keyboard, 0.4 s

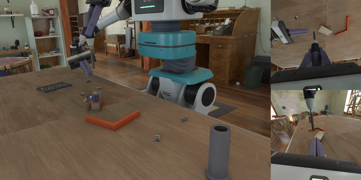R -210 221 965, 41 28 -87, -91 23 -35, 2. L -195 47 918, -39 87 -29, 59 0 -81, 34. Base. Camera 323, -1 30 95, 100 5 0

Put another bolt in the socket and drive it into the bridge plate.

R> d18 r1 s25 k10 q3 j7 x2 L> x34
